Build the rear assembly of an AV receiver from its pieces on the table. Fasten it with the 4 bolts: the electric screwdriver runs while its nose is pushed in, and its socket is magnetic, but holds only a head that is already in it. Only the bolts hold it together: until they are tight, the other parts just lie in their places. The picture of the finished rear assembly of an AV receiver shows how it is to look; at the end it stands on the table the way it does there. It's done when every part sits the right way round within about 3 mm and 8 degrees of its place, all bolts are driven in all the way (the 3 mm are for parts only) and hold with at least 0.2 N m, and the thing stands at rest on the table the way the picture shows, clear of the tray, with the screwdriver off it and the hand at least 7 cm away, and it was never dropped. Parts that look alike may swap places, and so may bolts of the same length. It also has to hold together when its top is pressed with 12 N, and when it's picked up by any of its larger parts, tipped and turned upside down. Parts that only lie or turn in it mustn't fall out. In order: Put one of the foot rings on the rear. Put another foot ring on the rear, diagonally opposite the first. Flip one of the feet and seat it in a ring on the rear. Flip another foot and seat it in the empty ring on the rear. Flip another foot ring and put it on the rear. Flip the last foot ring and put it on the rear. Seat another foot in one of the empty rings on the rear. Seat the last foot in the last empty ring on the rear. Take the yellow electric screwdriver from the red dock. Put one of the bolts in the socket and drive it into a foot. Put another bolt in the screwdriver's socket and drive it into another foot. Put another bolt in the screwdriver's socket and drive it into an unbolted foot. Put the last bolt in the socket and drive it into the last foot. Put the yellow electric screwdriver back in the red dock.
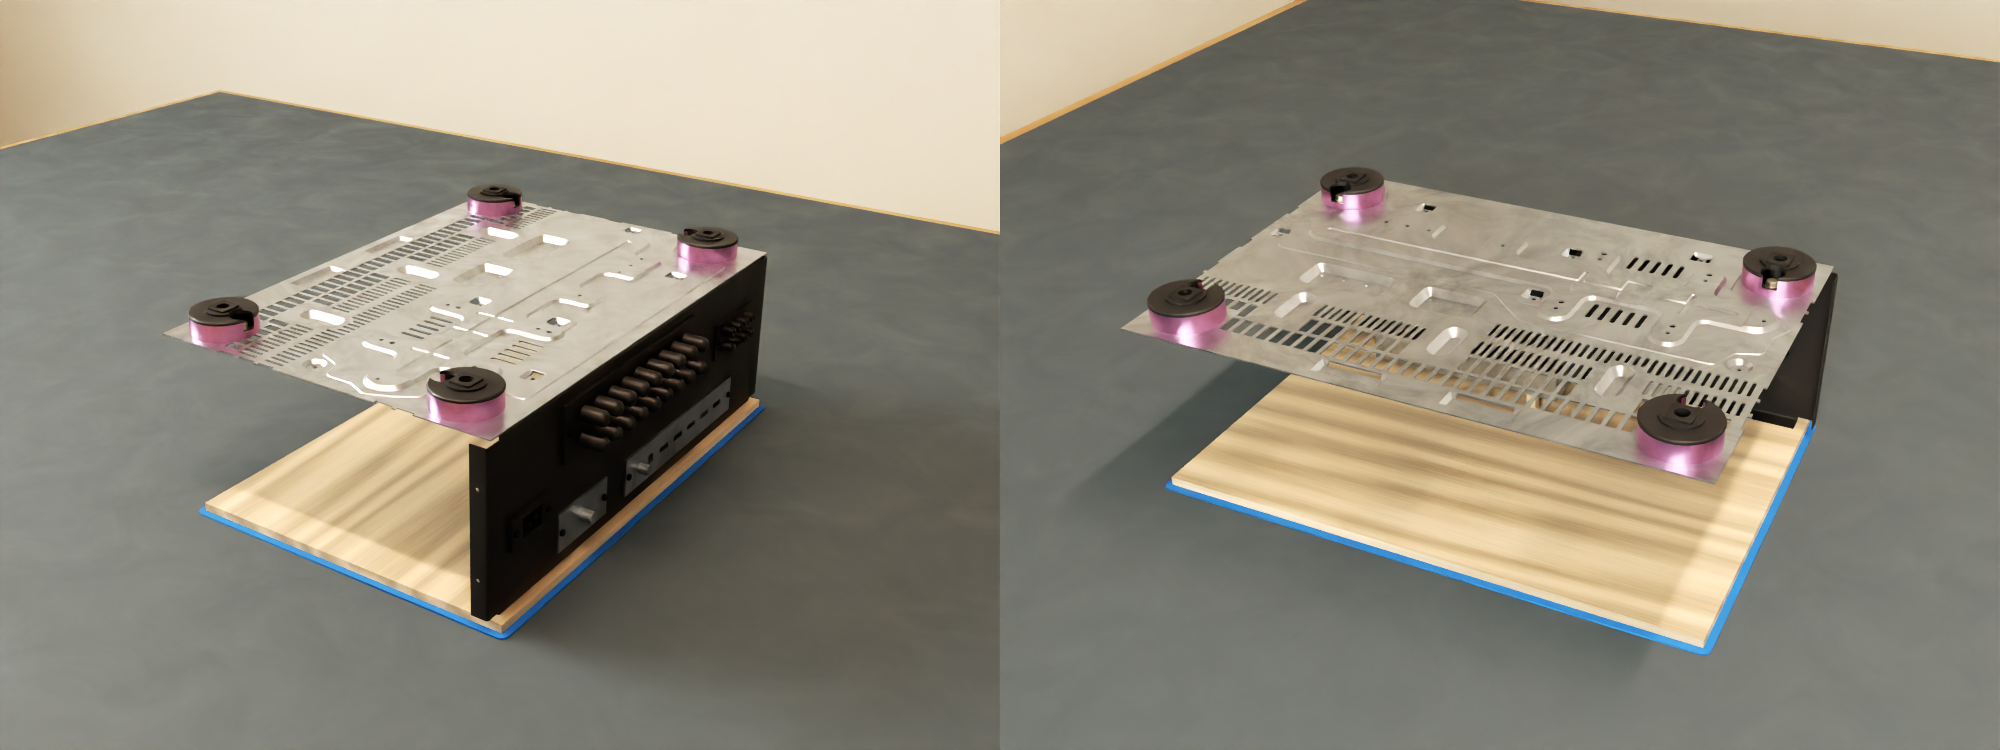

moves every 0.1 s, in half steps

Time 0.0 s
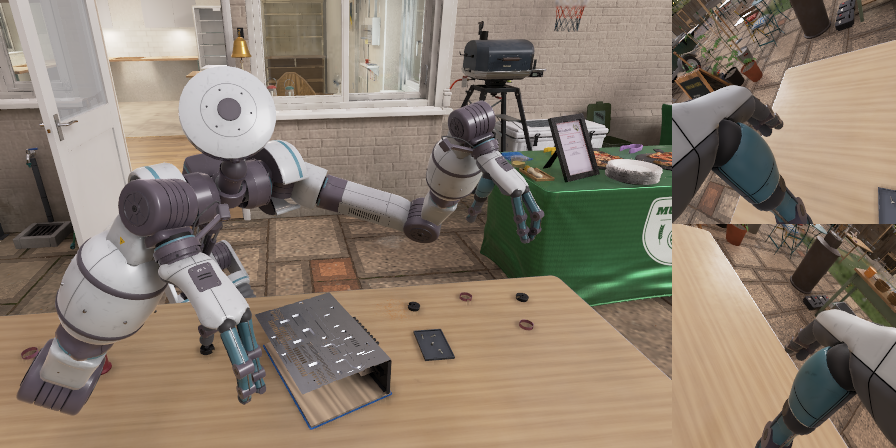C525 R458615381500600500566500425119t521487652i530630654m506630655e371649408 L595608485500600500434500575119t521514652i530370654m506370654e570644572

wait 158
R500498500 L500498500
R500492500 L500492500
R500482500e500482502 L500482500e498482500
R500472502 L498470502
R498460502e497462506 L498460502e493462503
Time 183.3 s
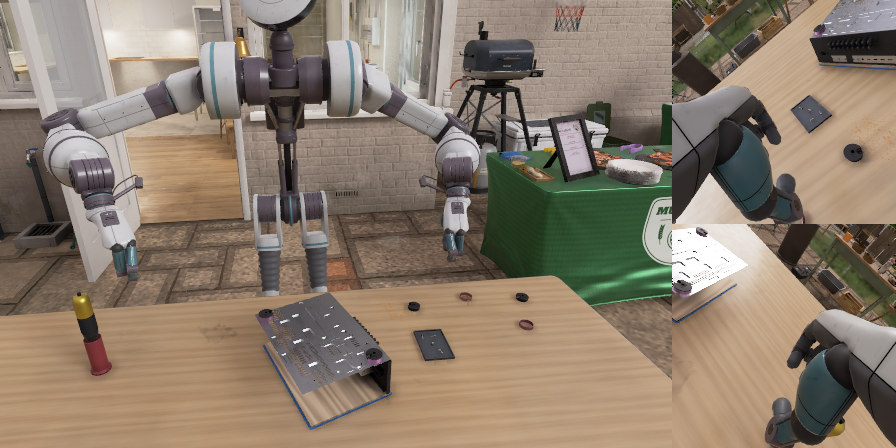C525 R375636478500600500553500415028t524524633i525592635m509555593e292575590 L583655531499600499508501600028t524476633i525408635m509446593e608594669

L593556539502510498500
L589562536500510498500
L586568533500510498500
L580572532500510498500
L572572529500508498500
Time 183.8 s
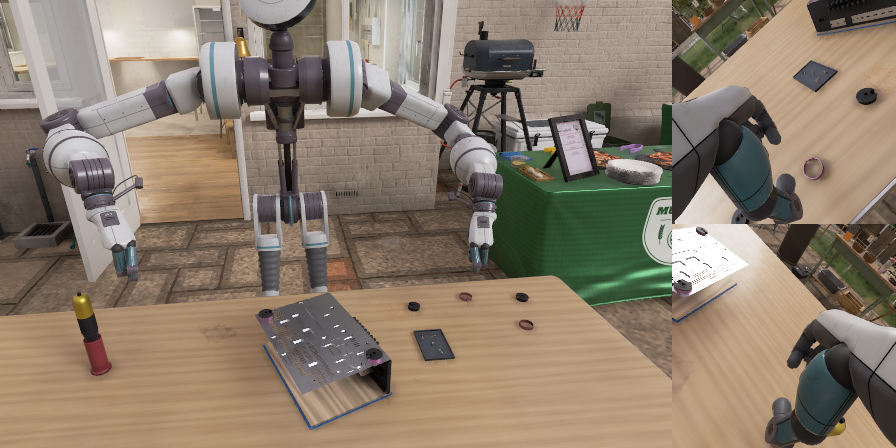C525 R375636478500600500553500415028t524524633i525592635m509555593e292575590 L605671540500600499517501599028t524476633i525408635m509446593e609588675

L561566525500508498500
L546554518500506498500
L530538511500504500500
L517522507500502500500
L508508503
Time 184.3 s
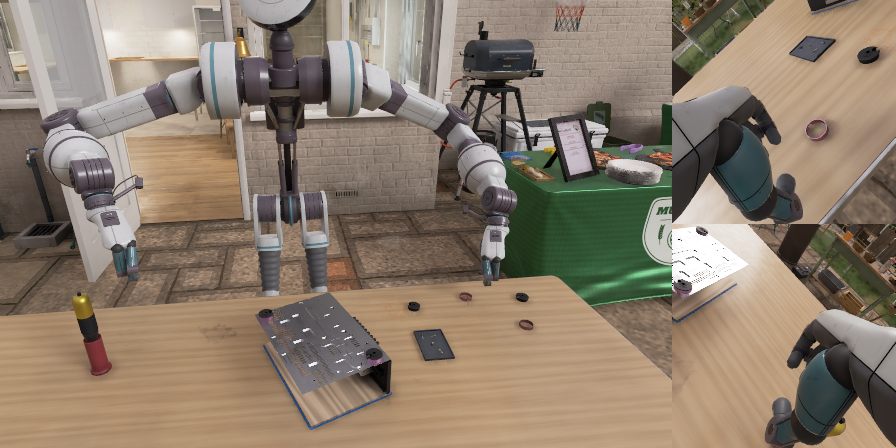C525 R375636478500600500553500415028t524524633i525592635m509555593e292575590 L616683544500600499521501598028t524476633i525408635m509446593e609588673

hold
hold
hold
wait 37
L496502497500504500500
L490502496500508500500
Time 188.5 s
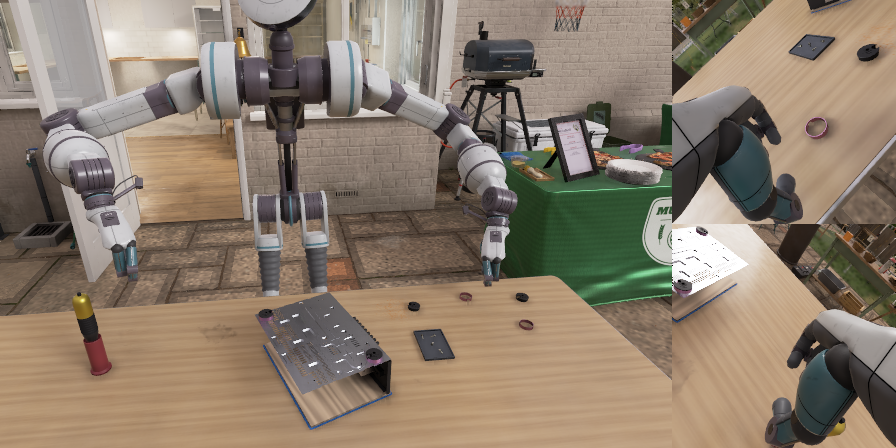C525 R375636478500600500553500415028t524524633i525592635m509555593e292575590 L616683544501600500522500598028t524476633i525408635m509446593e610588673

L485502491500516500500
L480504488500524500500
L475504483500530500500
L469506482500534500500e521494461
Re500504500 L469506482502536500500
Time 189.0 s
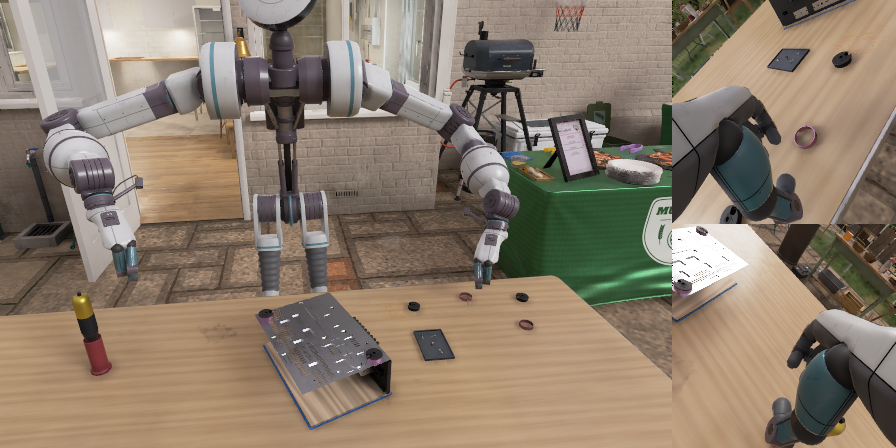C525 R375635478500600500553500415028t524524633i525592635m509555593e292575590 L611684541501600499542500591028t524476633i525408635m509446593e613587667

L470510485502538502500
L473502479500538502500
L474510487500538502500
L476508488500538500500
L478508488500536500500
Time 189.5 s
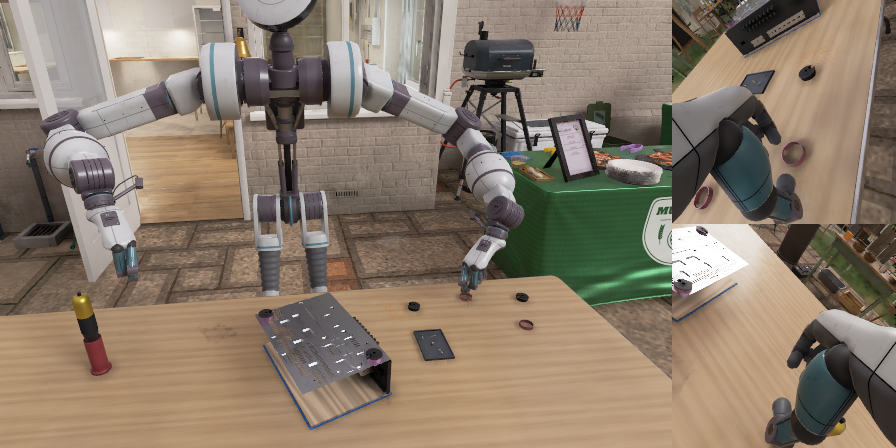C525 R375636478500600500553500415028t524524633i525592635m509555593e292575590 L604686538501600500569500572028t524476633i525408635m509446593e616589657

L482510489502536500500
L484510489502536502500
L487510492502536502500
L489512494500534500500
L492514497500526500500
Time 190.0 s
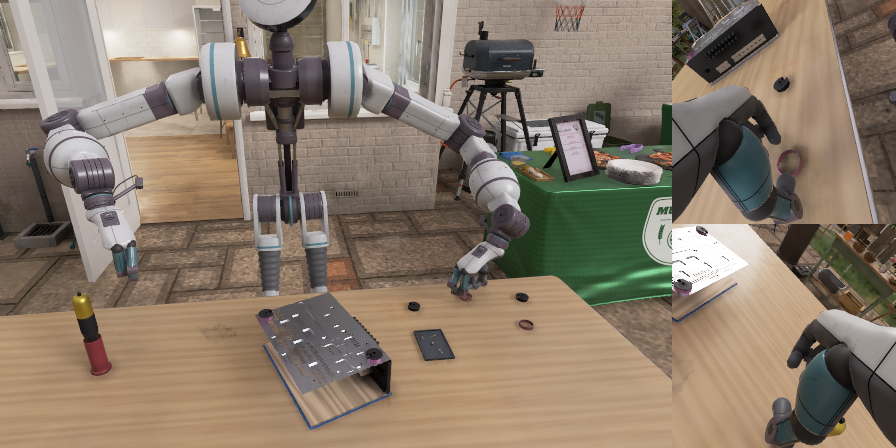C525 R375636478500600500553500415028t524524633i525592635m509555593e292575590 L600689535501600500588500547028t524476633i525408635m509446593e616594647

L494516497502518500500
L498516500502510500500
L498514500
L500512500500502500500
L500508500
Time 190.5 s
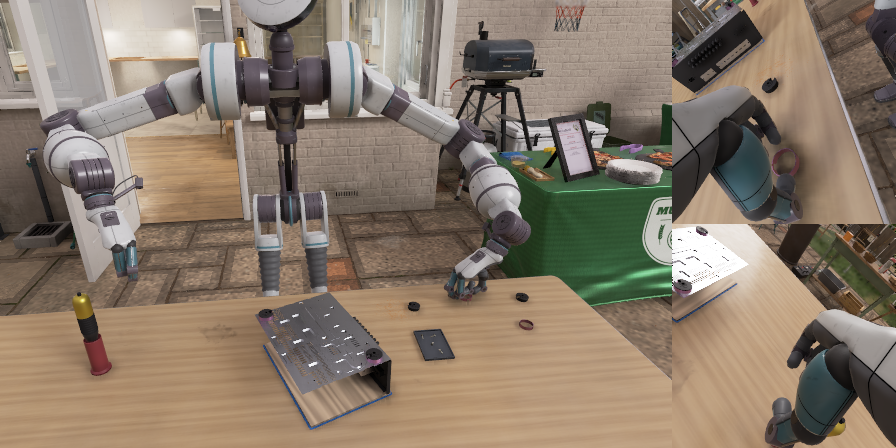C525 R375636478500600500553500415028t524524633i525592635m509555593e292575590 L599693535500600500592499539028t524476633i525408635m509446593e615597644

hold
hold
Lt500498500i500503500
Lt500494500i500505500
Lt500491500i500505500
Lt501496500i501505500
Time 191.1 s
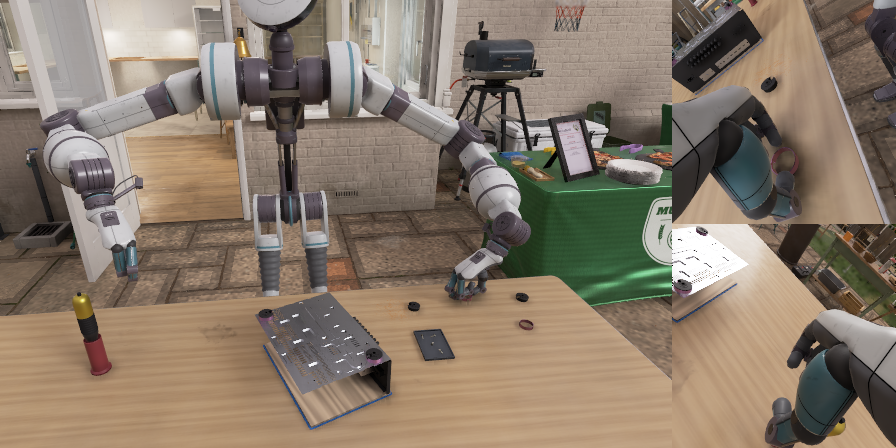C525 R375636478500600500553500415028t524524633i525592635m509555593e292575590 L599693535500600500592499539023t524472633i525412635m509446593e615598643

Lt501498500i501505500
Li500505500
Lt500499500i500503500
Lt500502500i500501500
Lt500499499i501503499m500500499
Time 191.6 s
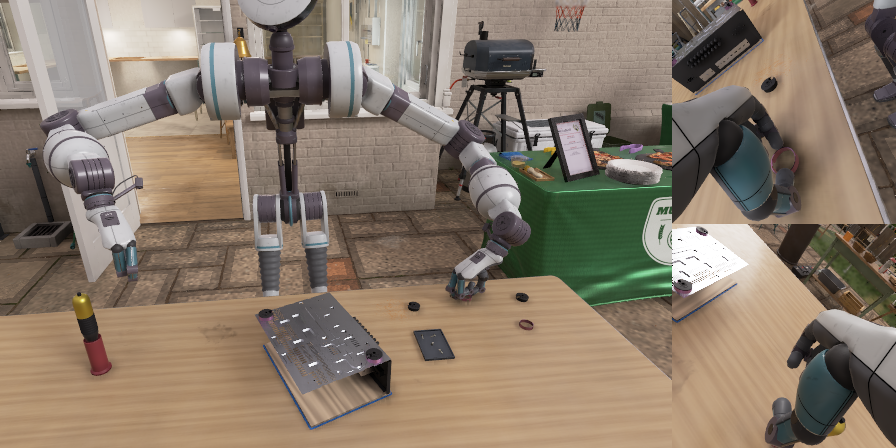C525 R375636478500600500553500415028t524524633i525592635m509555593e292575590 L599693535501600500592499539017t524469633i526418636m509446593e615598643

Lt500496499i501505498m500500496
Lt500497499i501503498
Lt500496499i500505499m500500496
Lt500496498m500500496
Lt500495498i501506498m500500496
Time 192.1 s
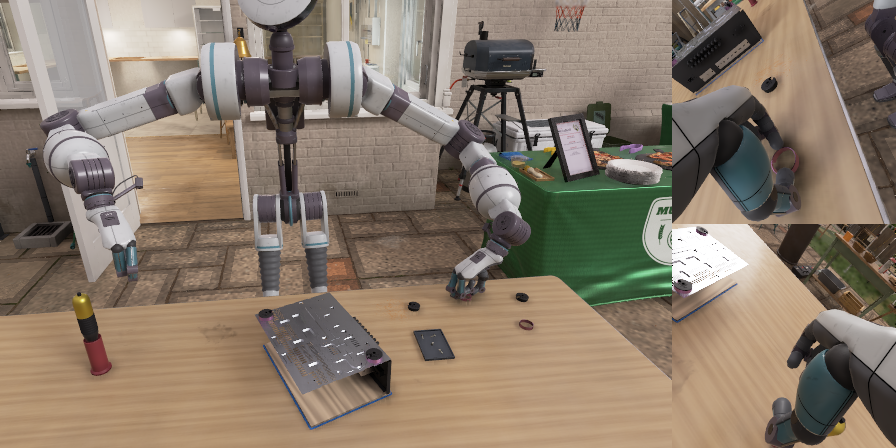C525 R375636478500600500553500415028t524524633i525592635m509555593e292575590 L599693535501600500592499539016t525468634i526418636m509446586e615597644

Lt500494498i501507498m500500496
Lm500500496
Lm500500496
Lm500500497
L500500500m500499497
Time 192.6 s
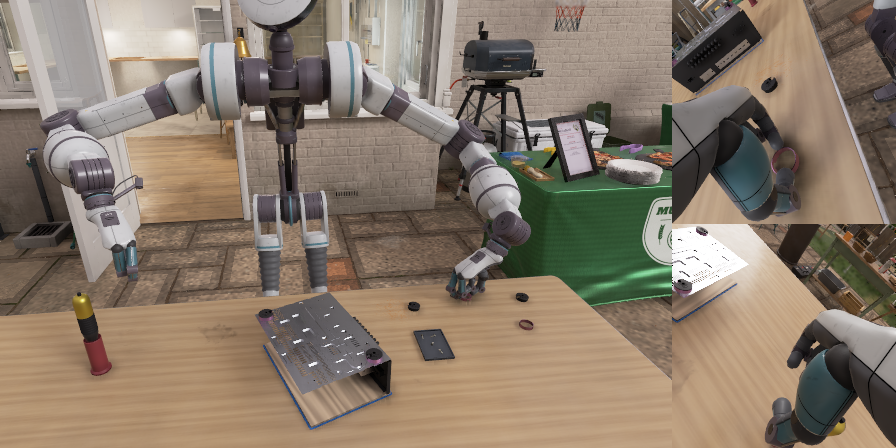C525 R375636478500600500553500415028t524524633i525592635m509555593e292575590 L599693535500600500592499539016t525468634i526418636m509446581e615597644

L500498500t500495498i501506498
L496490497
L492480497502498502500t500496498i501505498
L483472493505496505500
L473468489506494509500
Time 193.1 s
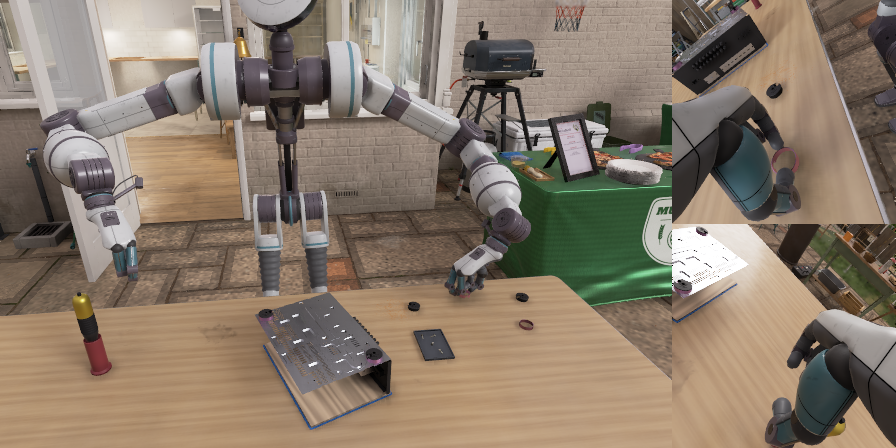C525 R375636478500600500553500415028t524524633i525592635m509555593e292575590 L597689534498600502592501540016t525468634i526418636m509445579e616596643

L464466484508494512500
L459466481510492514500t500497498
L455466480510492514500
L453466480509492516500e499504484
L454466482509492516500i501504498
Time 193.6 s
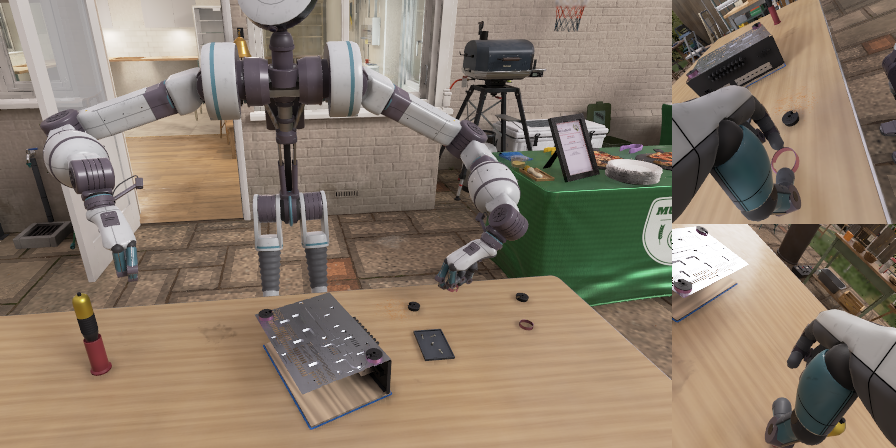C525 R375636478500600500553500415028t524524633i525592635m509555593e292575590 L585680530486599510588508547016t525468634i526418636m509445579e616597640

L455466480509490516500m500500501
L454470482509490516500
L454468482507492516500t500497498i501506498
L454468482507492516500t500496498m500500499
L452468481507492516500
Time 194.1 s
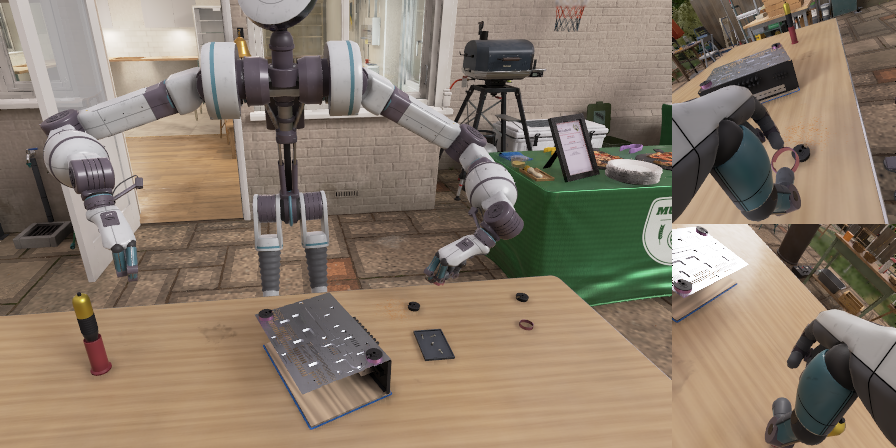C525 R375636478500600500553500415028t524524633i525592635m509555593e293576590 L573672525473595515583515554016t525468634i526418636m509445579e615599636

L452468481507490517500
L455466480507490517500
L456468482507492517500
L456470482507492516500
L456470482507492516500
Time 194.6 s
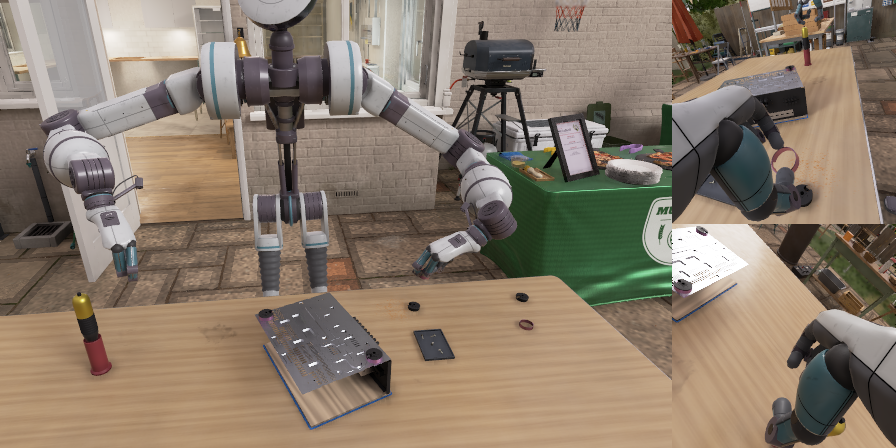C525 R375636478500600500553500415028t524524633i525592635m509555593e293576591 L561663521459589519576522561016t525468634i526418636m509445579e613604633

L456470482507492517500
L456470484505492517500i500505498
L456470484505490517500e493512495
L454468484505490515500t500497498
L456470484505492515500
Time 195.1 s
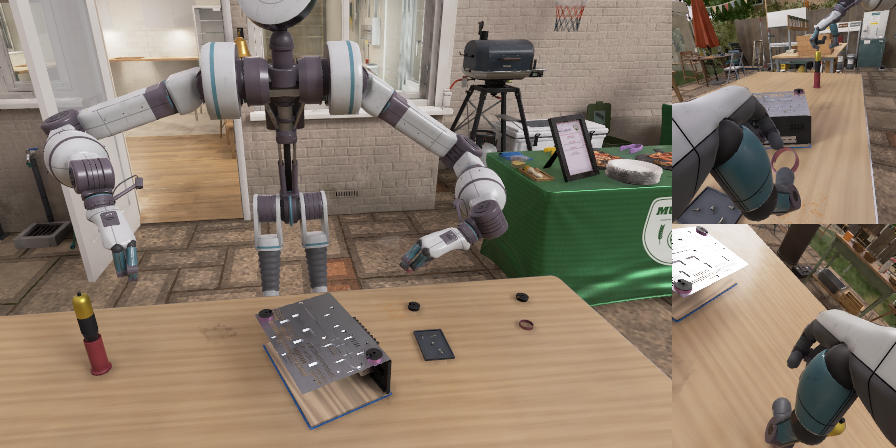C525 R375636478500600500553500415028t524524633i525592635m509555593e292576590 L549655517446581520568528568016t525468634i526418636m509445579e611607631

L456470482505492517500
L456472482505492517500
L456472484505490517500
L456470484503490517500i501506498
L458470484503492517500
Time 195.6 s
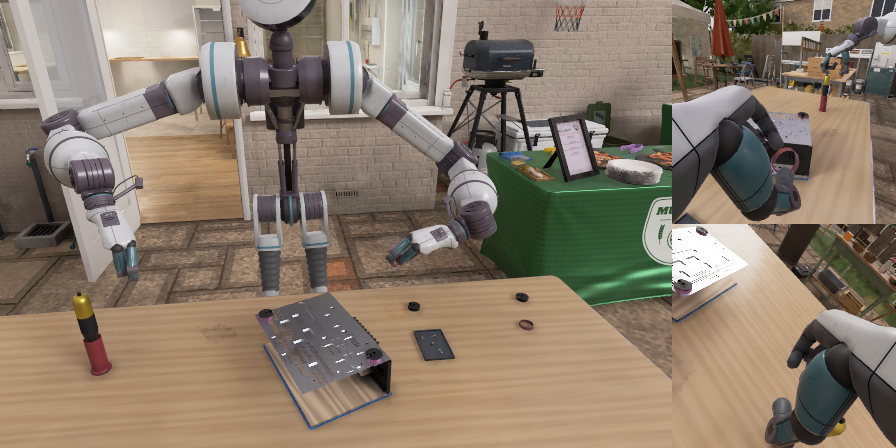C525 R375636478500600500553500415028t524524633i525592635m509555593e292576590 L538647513433572519558534574016t525468634i526418636m509445579e607613630

L456470484503492517500
L456472484505492517500
L456472484503492517500
L456472484503490517500
L456472484503490517500i501505498
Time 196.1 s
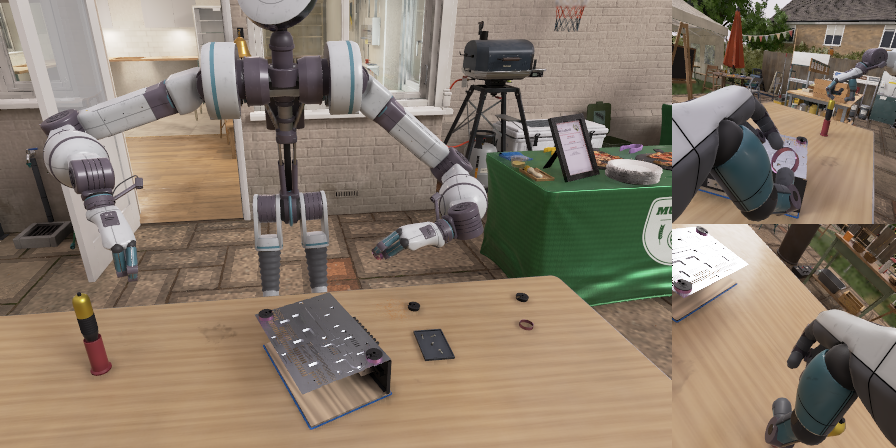C525 R375636478500600500553500415028t524524633i525592635m509555593e292576591 L526640508423561516547539579016t525468634i526418636m509445579e603619629

L456470484503492517500e485520495
L456470484501492516500
R506498501500500498500 L458470484501492516500
R514494500501500492500 L458470484501490516500
R530490503501498484500 L458472484503492517500
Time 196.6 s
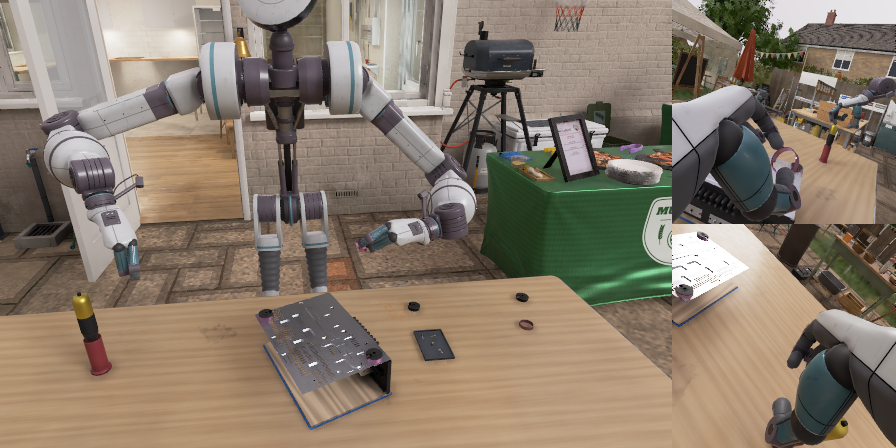C525 R377635478503600501553499415028t524524633i525592635m509555593e293576590 L515631504414549511536543583016t525468634i526418636m509445579e598624627

R544486506502498476500 L456472486503492517500
R557480508501498470500 L456472486501492516500
R568476508503498462500 L456474486501490516500
R574476509503498458500 L456474484501490516500
R576476509503498458500 L456472484501492516500e470526495
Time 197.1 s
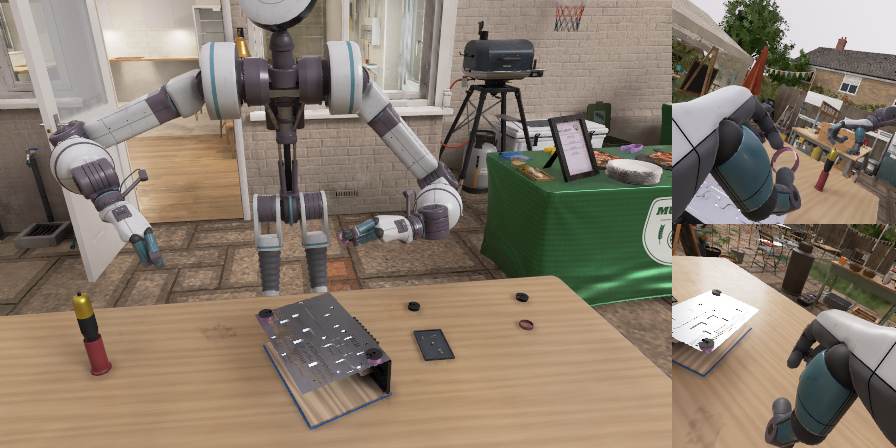C525 R394629480532595503552485416028t524524633i525592635m509555593e295585592 L504624500407537506524546586016t525468634i526418636m509445579e591631626

R578476510501498458500 L456472484499492516500
R578478508503498458500 L456472484499492516500
R578478508503498458500 L456474486499490516500
R576476507503498458500 L456472484499490516500e467526494
R578478510503498458500 L458474484499492516500
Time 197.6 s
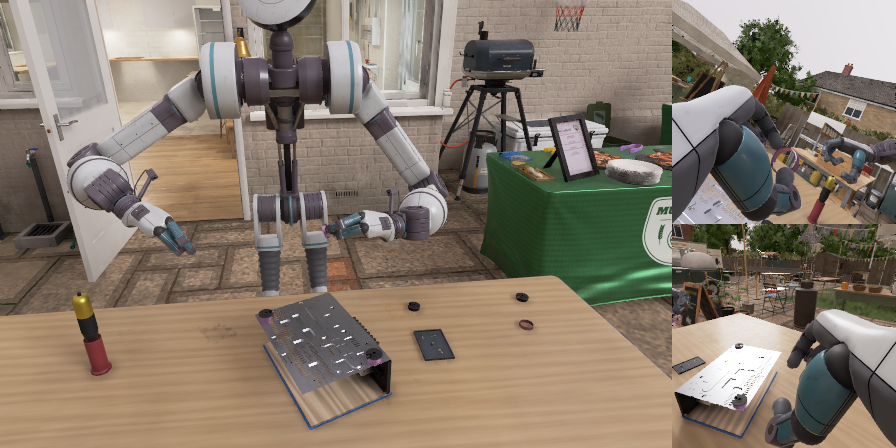C525 R415622482563578506546470417028t524524633i525592635m509555593e304603593 L493617496403524499511548587016t525468634i526418636m509445579e583638624

R578480510503498458500 L458472484499492518500
R578480510503498458500 L458472486501492518500
R576478507503498458500 L455472488501492516500
R578478508503498458500 L456472486499490516500
R580480508505498458500 L458472486497490516500
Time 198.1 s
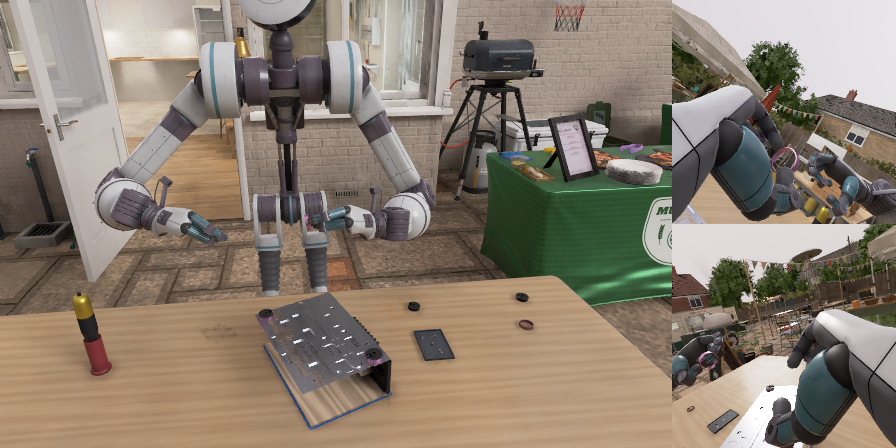C525 R433616484584554509536459416028t524524633i525592635m509555593e320624595 L483610492401511493500549587016t525468634i526418636m509445579e572644622

R581482510505498458500 L459476489498492514500
R580480508505500458500 L465476490498494512500e465520490
R582480508503500458500 L473484491500494510500i501506498
R582480508505498458500 L483488493501496508500
R578482508505498462500 L490494496
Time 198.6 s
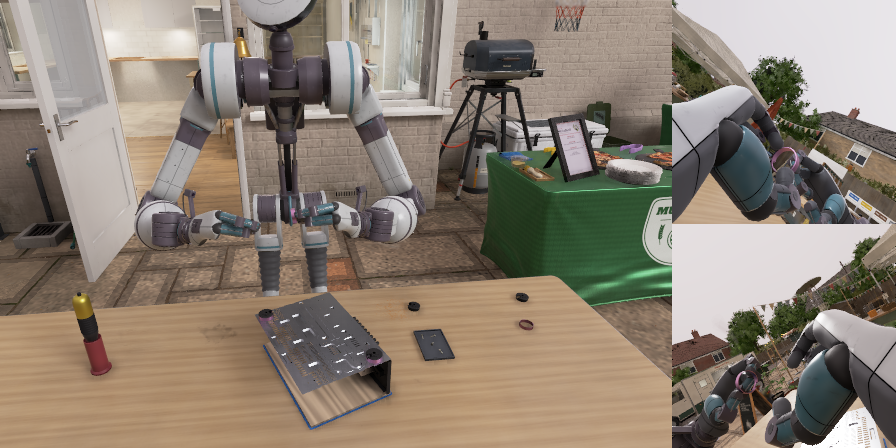C525 R456609486598517513519452415028t524524633i525592635m509555593e346645598 L475604490401500488490550586016t525468634i526418636m509445579e564649620

R568486506504498466500
R552490505503500474500
R536492504501500482500 L500500500i501505498
R518494503502500490500
hold
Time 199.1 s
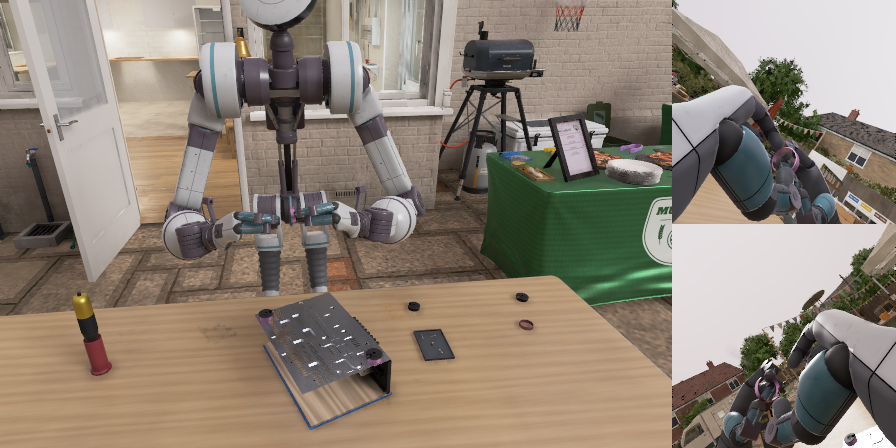C525 R466606488599500513511451414028t524524633i525592635m509555593e366654600 L474604490401500488490550586016t525468633i526418636m509445579e563650619

hold
hold
hold
hold
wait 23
R502500500
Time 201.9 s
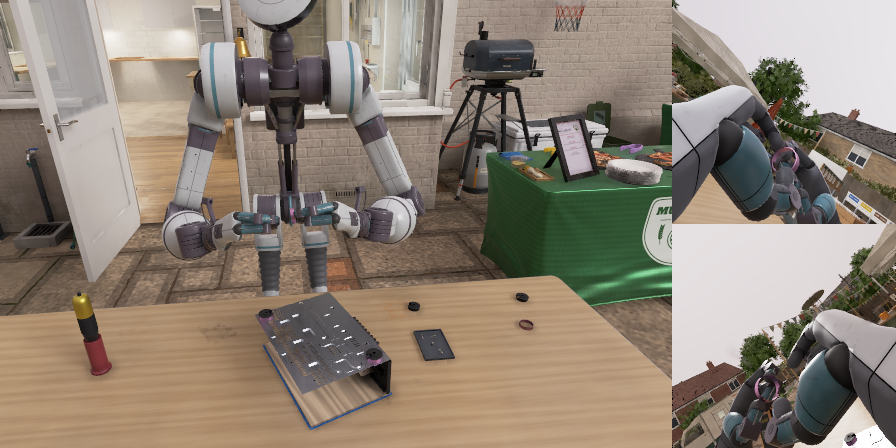C525 R466606487599500513511451414028t524524633i525592635m509555593e366654601 L474604490401500488490550586016t525468633i526418636m509445579e563650620

R504498501501500496500
R510496504501500492500
R513496504500500488500
R519496505500500488500
R521496506502498486500
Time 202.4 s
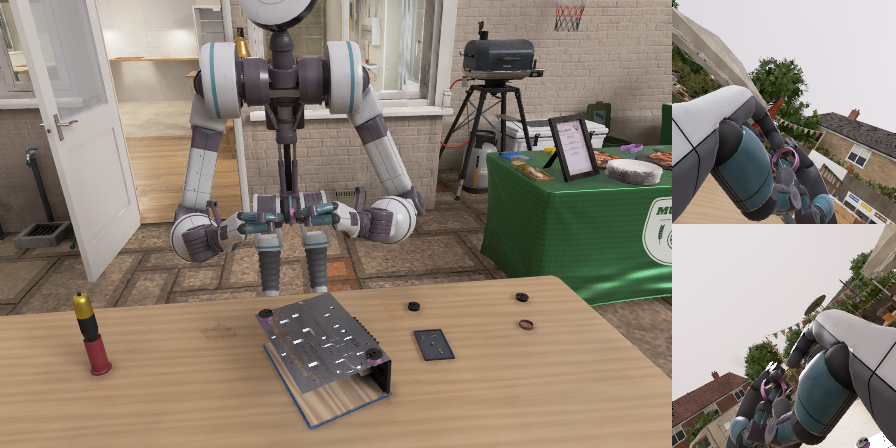C525 R469605488599492513508450413028t524524633i525592635m509555593e372657603 L474604490401500488490549586016t525468633i526418636m509445579e563650620

R521494506502498488500
R520496503501500492500
R518496503501500496500
R516498503
R512498502
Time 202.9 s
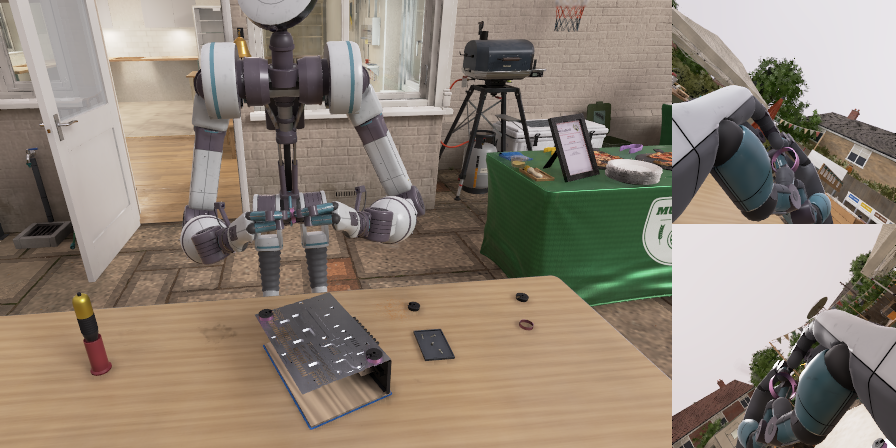C525 R474604489598487514506451413028t524524633i525592635m509555593e379658604 L474604490401500488490550586016t525468633i526418636m509445579e563650619

R508500501
R504500501
R502500500
Rt500502500i500498500
Rt500506500i500495500
Rt500509500i501491500
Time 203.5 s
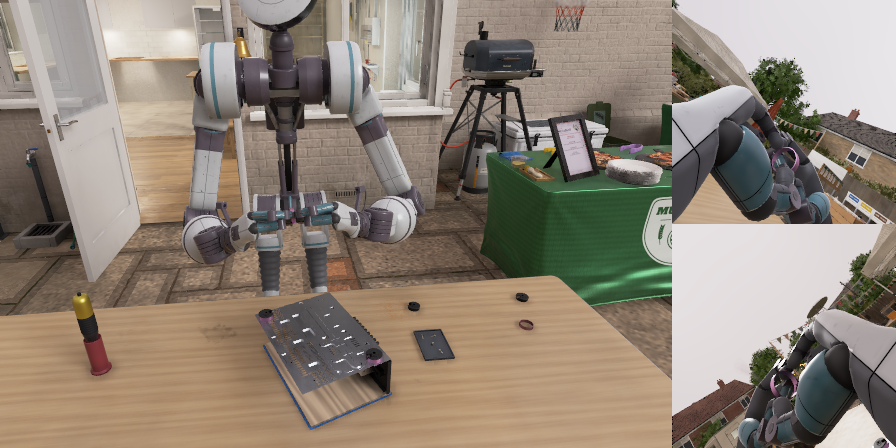C525 R475604489598487514506451413027t524525633i525591635m509555593e380659604 L474604490401500488490550586016t525468633i526418636m509445579e563650620

Rt500504500i500495500
Rt501500500i500495500
Rt500497500i500500499 Li501506497
Rt500500499i500498499m500500498
Rm500499496
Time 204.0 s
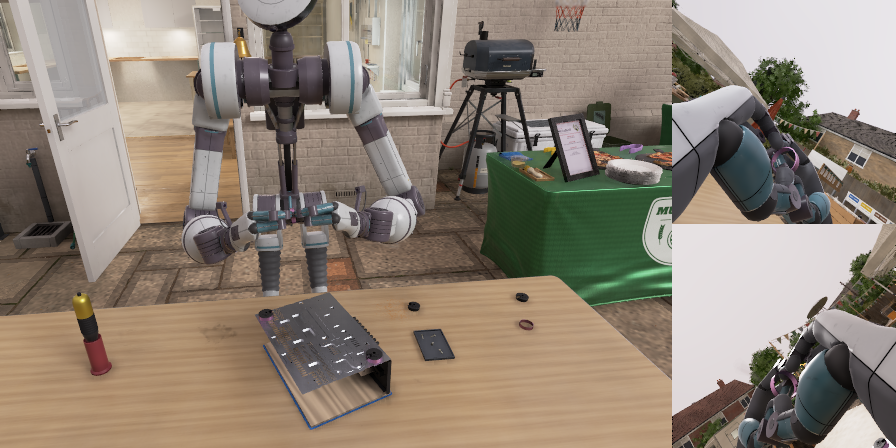C525 R475604489598487514506451413020t524529633i526584634m509555592e380659604 L474604490401500488490550586016t525468633i526418636m509445579e563650620

Rt500504499i500496499
Ri500497500m500500496 Li501507497
Rm500500497 Lt500496498
Ri500497500m500501497
hold
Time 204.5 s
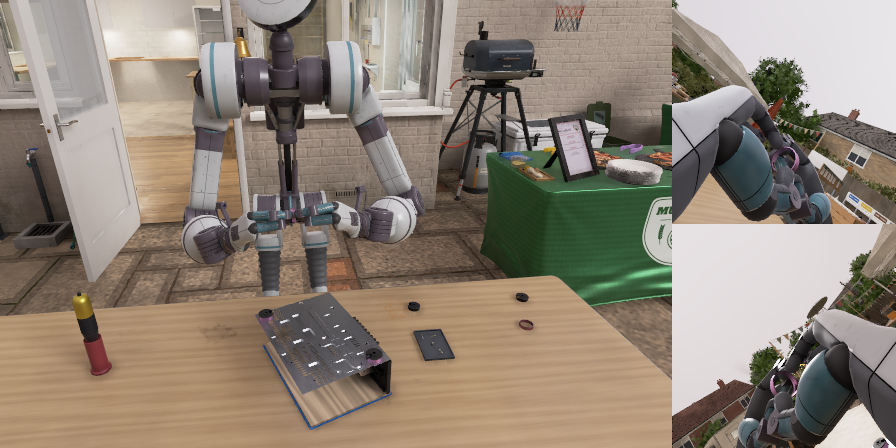C525 R474604489598487514506451413016t524531633i526582635m509554586e380659604 L475604490401500488490550586016t525468633i526417636m509445579e563650620

Rm500500499 Li501508497
Rt500502499 Li501507497
Lt500498499i501503499
Lt500501500i501500500
Ri501496499 Li500499500
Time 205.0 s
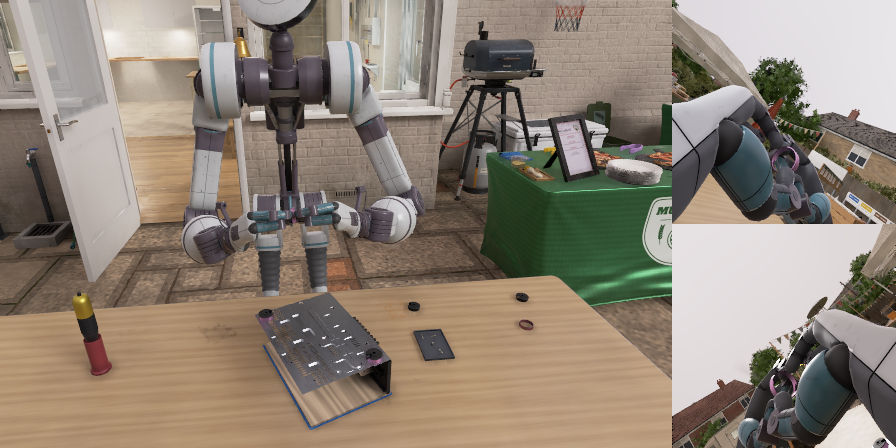C525 R474604489598487514506451413016t524532633i526582635m509554585e380659604 L475604490401500488490549586016t525468633i526417636m509445579e563650620

Rt500502499m500500499
Rt500503499m500500498 Lt500502500i499498500
Ri500495498m500501497 Lt500503500i499497500
Rt500506498i501493498 Lt500506500i499493500m500500502
Ri501492498m500501497 Lt500507500i499491499m500501507
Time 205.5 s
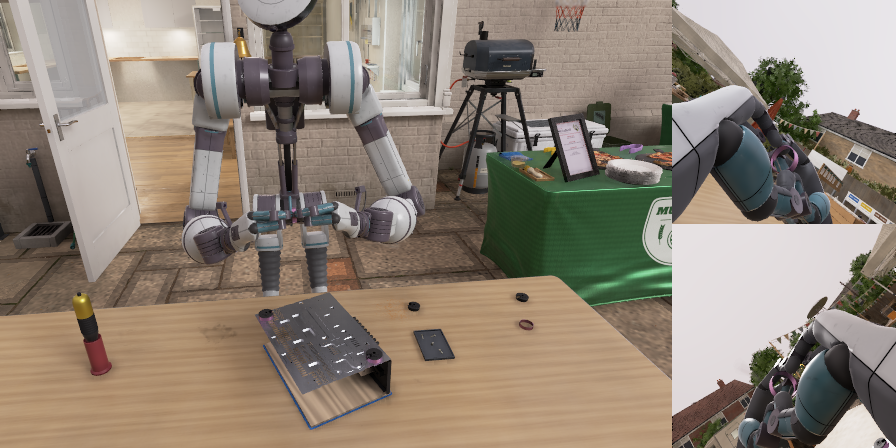C525 R475604489598487514506451413016t524532634i526582635m509555582e380659604 L474604490401500488490550586024t525473633i525412636m509445580e563650620

Rt500507497i501492497 Lt499505500i499494499m500500507
Rm500500497 Lm500500507
Rt500506498i501493497 Lm500500507
Li500501500m500501506
Rt500505498
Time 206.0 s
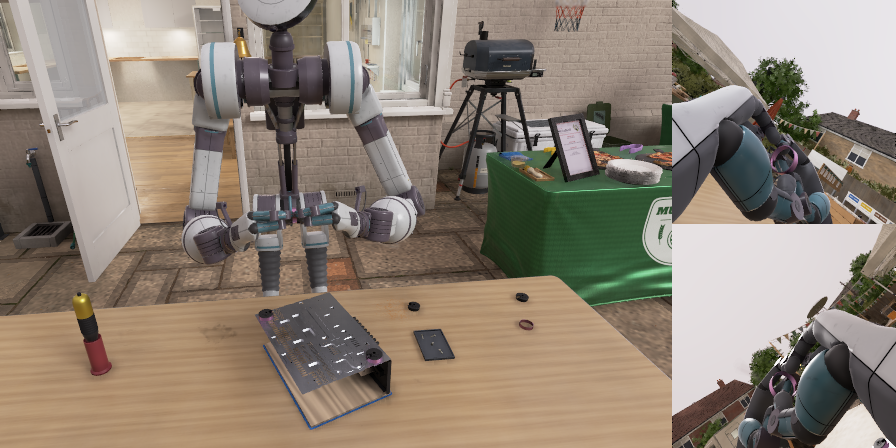C525 R475604489598487514506451413016t524532634i526582636m509555579e380659604 L474604490401500488490550586029t524476633i524408635m509446591e563650620

Lm500500502
Ri501494498
Rt500504498
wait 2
Ri501495498
hold
R498500500 L502500500
R494500499t500503498 L504500501t500499500
R488502498 L512500502
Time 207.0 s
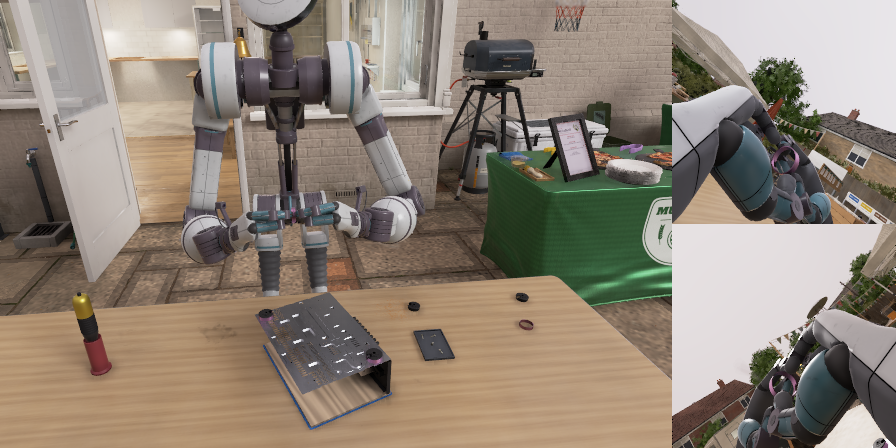C525 R474604489598487514506451413016t524532634i526582636m509555579e380659604 L475604490401500488490550586029t524476633i525408635m509446593e563650620

R484504499500500502500 L522504504500500498500
R484508499499502506500 L538510505501500494500
R488510500498502510500e466490498 L558516506500500490500
R494512501498502512500 L576524507501500484500
R500514502498504514500 L588534509501500480500e570458527
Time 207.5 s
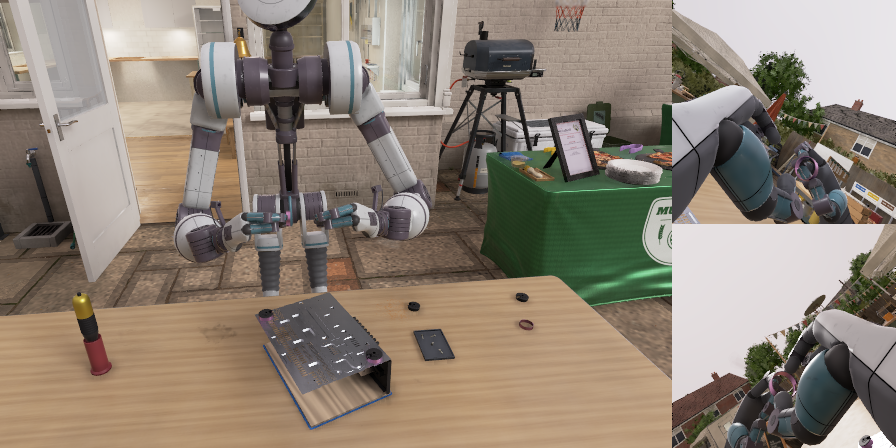C525 R471606489599493513508451413016t524532634i526582636m509555579e374657604 L486607491401507488493550586028t524476633i525408635m509446593e570646624

R506518503499504516500 L596540511504500476500
R508516503499504518500 L601542512505500474500
R508512503499504518500 L602540510503500472500
R505516505499504518500 L600544509503502472500
R506516503499504518500 L600544509503502472500
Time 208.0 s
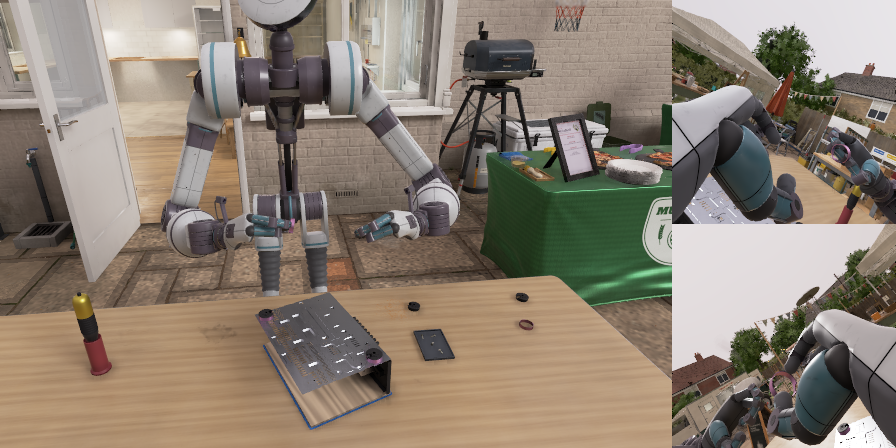C525 R473611490599509509512451414016t524532634i526582636m509555579e363653601 L513620494406531488505547588028t524476633i525408635m509446593e587634631

R508516503497504518500 L600544507503500474500e556448518
R508514503497504518500 L600544507503500474500
R507516505499504518500e449474479 L602544510505500472500
R505514505499504516500 L602542510505500472500
R506516503499504516500e456474476 L600542507503500472500
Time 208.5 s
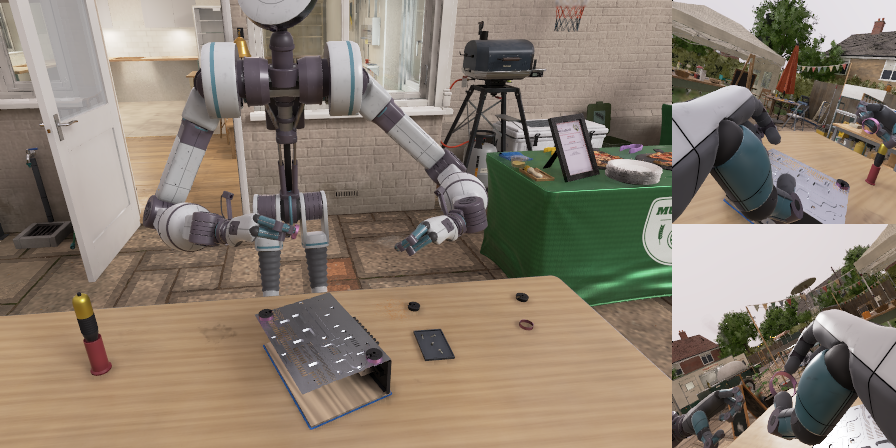C525 R474615491597523505516452414016t524532634i526582636m509555579e352648597 L539632496415552489515543589028t524476633i525408635m509446593e599622636

R506518503499502518500 L598546509503502472500
R508516503499502518500 L600542507503502472500
R510514504499504518500e486490487 L600542507505500472500e536454504
R510514504499504516500 L600542509505500472500
R508514503499504518500 L600542511503500472500
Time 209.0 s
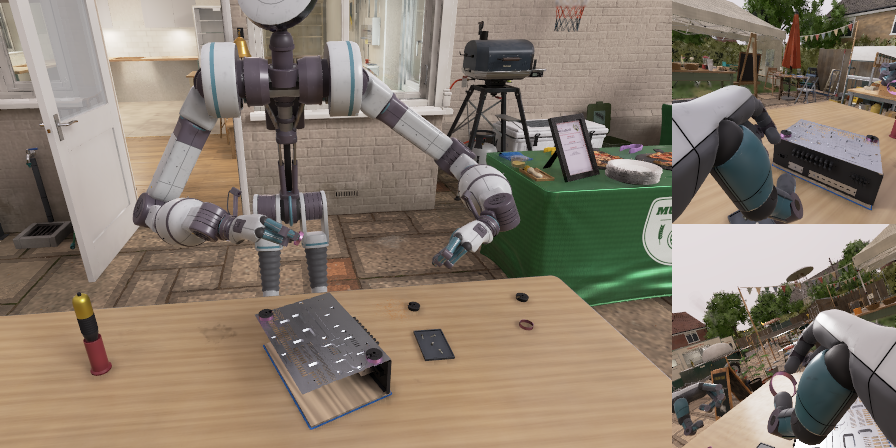C525 R476620491593538503521454414016t524532634i526582636m509555579e346644593 L565643498429570491524536590028t524476633i525408635m509446593e607612637

R507516505501504518500 L598544509503500472500e527460499
R507516505501504518500 L598544507503500472500
R508516503501504518500 L599544505505500470500
R508518501501504518500 L598548507505500470500
R508516501499504518500 L600544507503500472500
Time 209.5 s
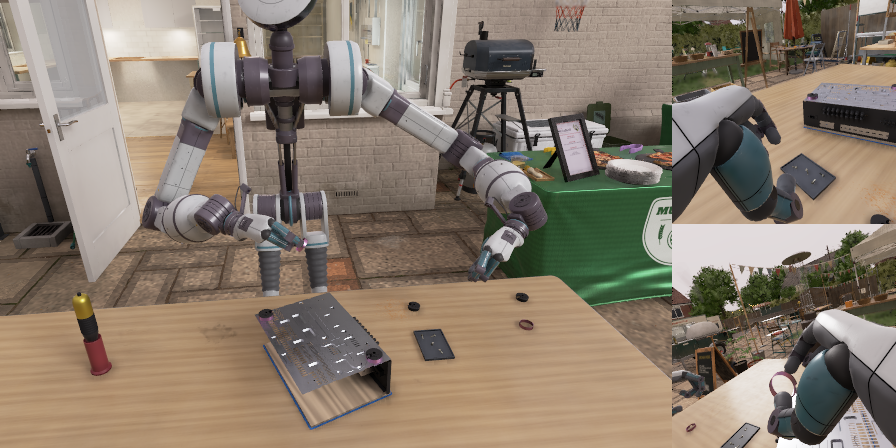C525 R478625492586550500525458413016t524532634i526582636m509555579e352648595 L588654500446584493531528591028t524476633i525408635m509446593e612604636

R508516503499504518500 L600544509503500472500e518472491
R509516506501504518500 L598546511505500472500
R510516504501504518500 L598546511505500470500
R510516502501502516500 L598546511503500472500
R508516501501502516500 L598546509503500472500
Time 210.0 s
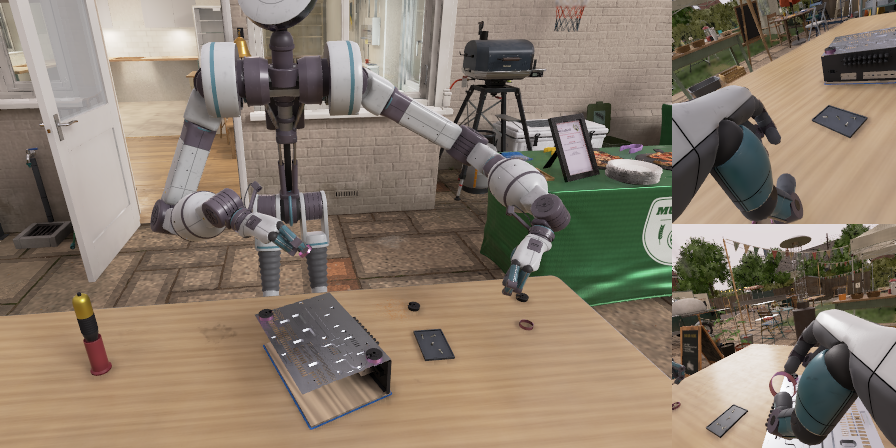C525 R479629493578563498528462412016t524532634i526582636m509555579e358651595 L614666503467594496537517591028t524476633i525408635m509446593e615599633

R508516503501504518500 L596548509503500472500
R510516504501504518500 L596546509503500470500e509488481
R510516504501504518500 L598546509503498470500
R510516504501504518500i501494497 L594544508503498472500
R510516504501504518500 L582540506502500476500
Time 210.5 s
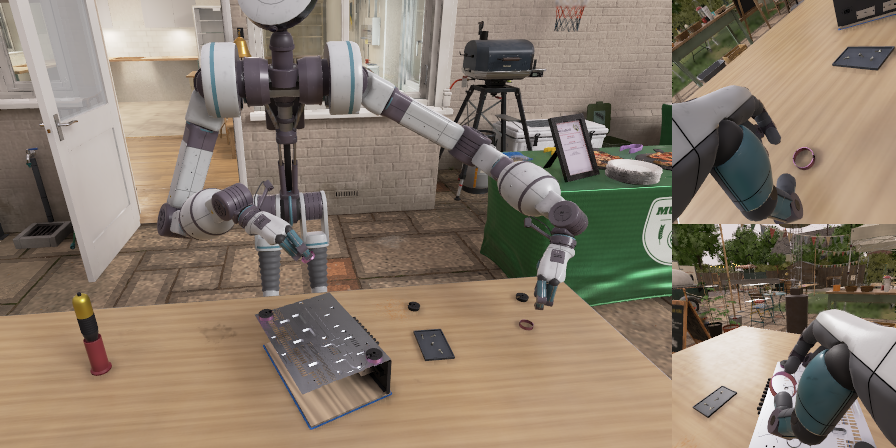C525 R481634494566575496530468410016t524532634i526582636m509555579e364653594 L642679506491600498539505592028t524476633i525408635m509446593e616598628

R510516504501504518500 L566532506501500480500
R510518504501504518500t500504498 L546524504503500484500
R510516504501504518500 L526514503502500490500
R510516504501504516500i501493497
R510516502503502517500
